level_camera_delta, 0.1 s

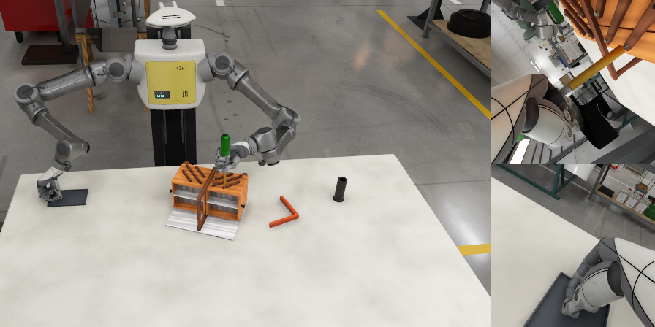R -718 1326 1457, 14 97 -18, -96 9 -25, 0, tips 19 45 123, 19 56 124, 7 47 75, -11 44 67. L -40 1055 1337, -30 9 -95, 95 -10 -31, 0, tips 23 -65 115, 22 -42 71, 6 -40 72, -11 -39 64. Base. Camera 1333, 3 60 80, 100 -5 0

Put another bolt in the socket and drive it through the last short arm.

R500501500500500500500t500503499i500498499m500500500r500500500 L498501499500500500500t502494495i501493490m500490492r499492494 B500500500
